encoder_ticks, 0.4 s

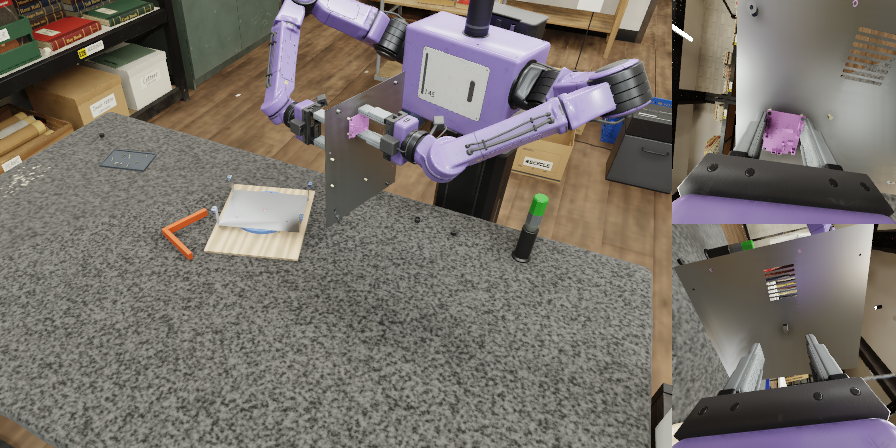R joints 130 47 24 109 65 -70 -26, 470 -93 273, 0 100 0, 0 0 100, 60. L joints 133 41 38 109 68 -58 -22, 486 11 359, 1 -100 1, 0 -1 -100, 48. Torso joints 706. Base. Camera 1256 648 919, -56 -52 -65, -69 72 1
3530,2584,2324,3287,2790,1248,1751,60,3558,2509,2476,3283,2822,1389,1797,48,706,0,0,2048

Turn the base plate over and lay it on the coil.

3514,2552,2348,3294,2824,1273,1722,24,3557,2512,2477,3284,2824,1387,1797,38,706,0,0,2048
